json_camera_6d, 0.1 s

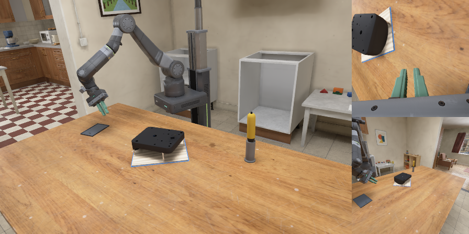R -390 -24 1354, 51 85 -15, -82 53 23, 11. Base. Camera 630, -8 -91 -40
{"arm": {"position": [-0.390, -0.024, 1.354], "rotation": [-0.277, -0.007, -0.961, -0.815, 0.531, 0.231], "gripper": 0.011}, "base": [0.000, 0.000, 0.000]}

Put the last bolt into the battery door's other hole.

{"arm": {"position": [-0.402, -0.023, 1.359], "rotation": [-0.125, -0.046, -0.991, -0.857, 0.508, 0.084], "gripper": 0.011}, "base": [0.000, 0.000, 0.000]}
